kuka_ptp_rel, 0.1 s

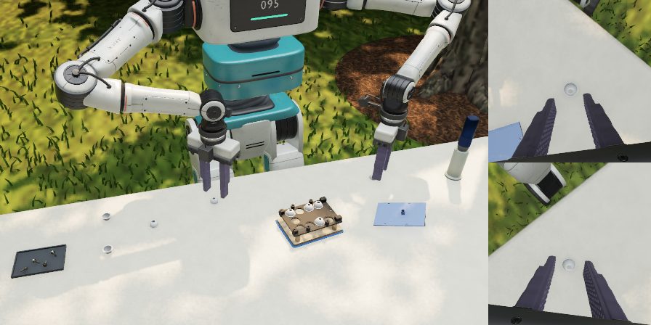R joints 67 55 -102 132 -121 77 -47, 282 -200 39, -1 0 -100, 78 63 -1, 44. L joints 85 58 -116 117 -107 64 -78, 365 263 37, 0 0 -100, -63 78 0, 44. Torso joints 391. Base. Camera 1190 -456 831, -75 28 -60, 35 94 0

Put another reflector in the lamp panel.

R: PTP_REL {A1 -0.04, A2 0.07, A3 -0.02, A4 -0.08, A5 -0.04, A6 -0.14, A7 -0.15}
